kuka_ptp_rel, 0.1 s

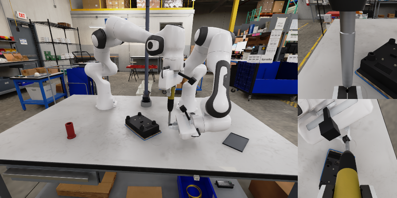R joints 31 33 22 78 -13 71 -8, 545 162 298, 1 0 -100, 88 -48 1, 30. L joints -18 35 18 126 80 75 22, 546 172 116, 0 -99 -12, -100 0 0, 1. Camera 1169 94 487, -94 -6 -34, -6 100 1

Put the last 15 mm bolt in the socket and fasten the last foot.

R: PTP_REL {A1 -1.17, A2 -0.01, A3 1.59, A4 0.39, A5 -1.04, A6 -0.04, A7 -9.97}
R: GRIP(0.7)
L: GRIP(0.0)
